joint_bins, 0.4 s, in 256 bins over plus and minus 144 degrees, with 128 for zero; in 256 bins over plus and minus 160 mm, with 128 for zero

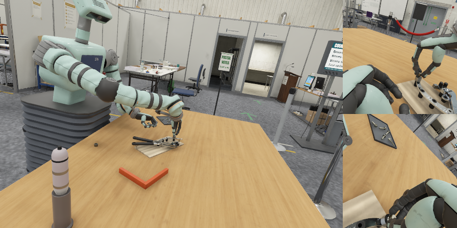R joints 79 28 -68 55 118 -60 -28, 614 -16 51, 0 0 -100, 25 97 0, 3, tips 13 31 104, 20 48 105, 5 47 104. L joints 26 13 -51 109 -11 -85 156, 487 -16 53, 61 -61 -50, -70 -71 0, 5, tips 15 -27 90, 15 -52 91, 5 -37 62. Torso joints 204. Base. Camera 739 -944 449, -16 94 -30, 97 21 14

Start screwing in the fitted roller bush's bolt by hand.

135 133 112 144 93 140 195 2 128 128 128 128 128 128 128 128 128 128 128 128 128 128 128 128 15 128 128 128 128 128 128 128 128 128 128 128 128 128
